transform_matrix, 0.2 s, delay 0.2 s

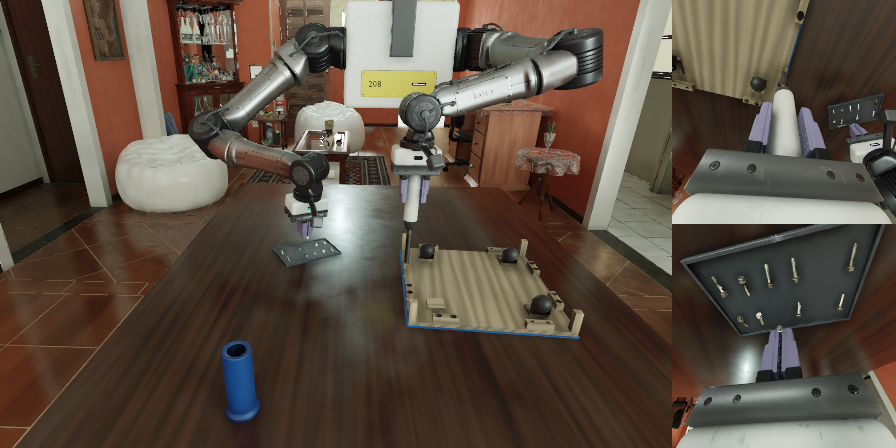R 338 -249 43, -20 -11 -97, 47 -88 0, 2. L 463 -4 185, 2 0 -100, 0 -100 0, 30. Base. Camera 1295 -159 466, -92 -1 -39, -1 100 1
right matrix: 0.862 0.468 -0.195 0.338 0.455 -0.884 -0.107 -0.249 -0.223 0.004 -0.975 0.043; gripper: 0.002
left matrix: 1.000 0.004 0.020 0.463 0.004 -1.000 -0.004 -0.004 0.020 0.004 -1.000 0.185; gripper: 0.030
base: 0.000 0.000 0.000

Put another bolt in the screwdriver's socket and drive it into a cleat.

right matrix: 0.835 0.519 -0.185 0.358 0.506 -0.855 -0.117 -0.245 -0.218 0.004 -0.976 0.048; gripper: 0.000
left matrix: 1.000 0.004 0.023 0.463 0.004 -1.000 -0.014 -0.005 0.023 0.014 -1.000 0.182; gripper: 0.001
